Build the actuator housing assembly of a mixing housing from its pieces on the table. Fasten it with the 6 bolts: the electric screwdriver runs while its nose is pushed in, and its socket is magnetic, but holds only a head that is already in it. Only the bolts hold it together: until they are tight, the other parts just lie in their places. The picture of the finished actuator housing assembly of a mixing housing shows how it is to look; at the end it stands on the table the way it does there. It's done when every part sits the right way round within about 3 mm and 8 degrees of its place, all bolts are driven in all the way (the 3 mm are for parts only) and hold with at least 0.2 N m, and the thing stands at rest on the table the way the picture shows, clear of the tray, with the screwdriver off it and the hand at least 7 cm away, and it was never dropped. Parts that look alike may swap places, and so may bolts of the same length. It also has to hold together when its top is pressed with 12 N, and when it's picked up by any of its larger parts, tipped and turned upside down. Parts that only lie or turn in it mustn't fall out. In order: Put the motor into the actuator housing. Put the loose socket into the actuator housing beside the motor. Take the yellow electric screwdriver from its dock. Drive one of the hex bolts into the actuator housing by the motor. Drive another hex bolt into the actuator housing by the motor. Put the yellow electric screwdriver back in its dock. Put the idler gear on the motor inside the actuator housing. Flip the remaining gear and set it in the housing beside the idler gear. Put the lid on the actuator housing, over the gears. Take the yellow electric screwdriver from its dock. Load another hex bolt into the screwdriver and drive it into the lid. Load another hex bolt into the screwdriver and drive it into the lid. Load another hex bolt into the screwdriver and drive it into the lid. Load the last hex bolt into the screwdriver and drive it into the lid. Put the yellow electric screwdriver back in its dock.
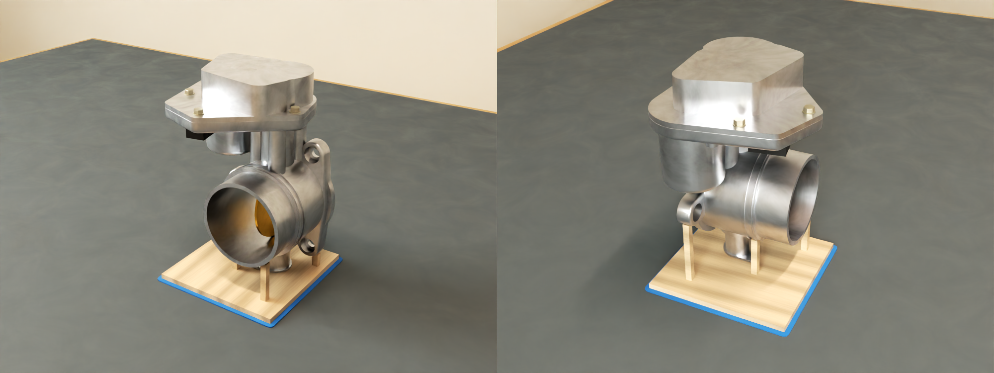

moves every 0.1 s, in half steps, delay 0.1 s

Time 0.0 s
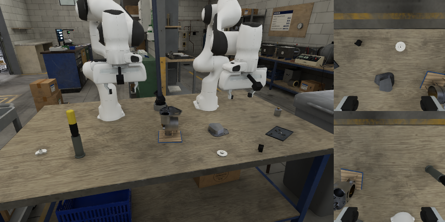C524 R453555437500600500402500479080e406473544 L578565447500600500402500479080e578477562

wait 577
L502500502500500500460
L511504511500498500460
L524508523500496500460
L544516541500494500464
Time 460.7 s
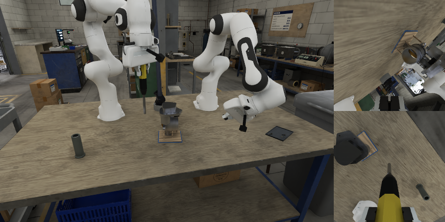C524 R478541459500600500449500414030e399472549 L567602473422553534438441448003e584491539

R602476521500484500500 L415472485559472508500
R603476519500482498500 L413470485559476508500
R601480516500482498500 L413472485560478506500
R603480517500484500500 L417472485558482506500
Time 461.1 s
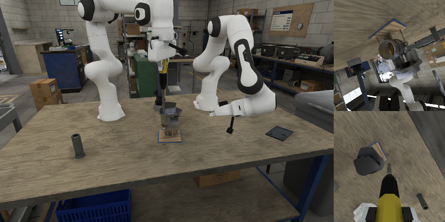C524 R500536463500600500461500408030e411473543 L549596470414534537453471417003e582494535

R607476519498484500500 L423472486554484506500
R607476519498484500500 L437474491540488504500
R604480521500484498500 L450476499524494504500
R589490517500486498500 L470482501512496503500
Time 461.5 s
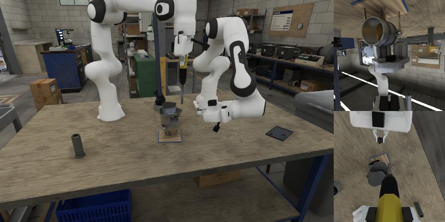C524 R522532467500600500472500404030e424477537 L535590469410520538460496408003e579496534

R569502513500488498500 L481488504
R544510507 L492494503500500500500
R520512502500498500500
R504508500 L500500500
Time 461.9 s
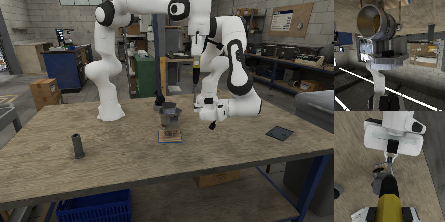C524 R533533469500600500477500403030e431480535 L532588469409519538461498408003e578495535

hold
hold
hold
hold
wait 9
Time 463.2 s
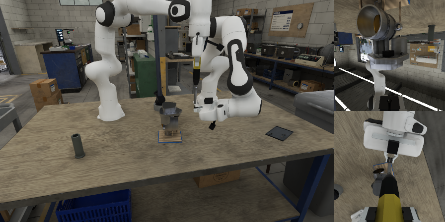C524 R533534469500600500478500403030e432480534 L532588469410519538461498408003e578495535

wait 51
L500500500500500500509
hold
hold
hold
L500500500500500500509
hold
hold
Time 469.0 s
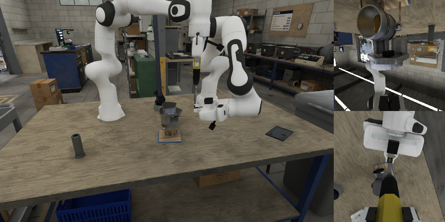C524 R533534469500600500478500403030e431480534 L532588469410519538461498408004e578495535

L500498500500500500509
hold
L500500500
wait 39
R500500500
R500506500
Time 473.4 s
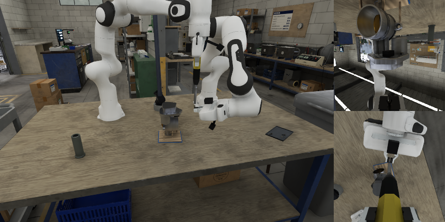C524 R533534469500600500478500403030e431480534 L532588469410519538461498408004e578495535

R500510500
R500510500
R500506500
R500506500
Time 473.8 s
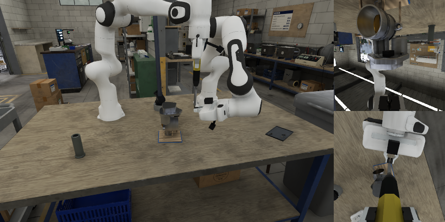C524 R533536469500600500478500403030e432480534 L532588469410519538461498408004e578495535

R500508500 L500498500502500504500
R498510500 L500498502505500515500
R498510500 L498500502510500523509
L498502500511500525500
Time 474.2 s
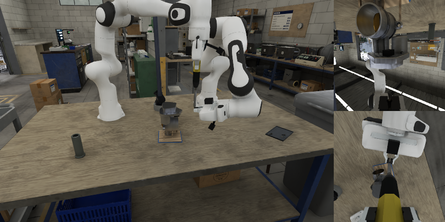C524 R533538469500600500478500403030e431480534 L532588470409513538461498408004e580498532

R500504500 L498498500508500521500
R500504500
R498504500
R498506500
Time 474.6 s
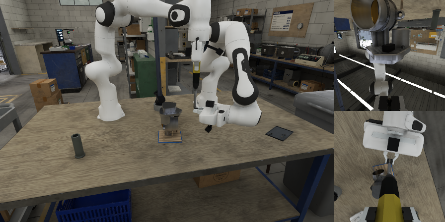C524 R532538469500600500478500403030e431480535 L532588470408501539461498408004e581501529

R500508500
R500508500
hold
hold
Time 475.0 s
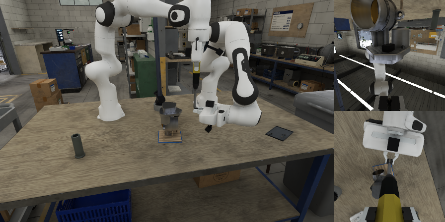C524 R532539469500600500478500403030e431480534 L532589470408501539461498408004e581501529

hold
hold
R500502500 L500498500
R500496500
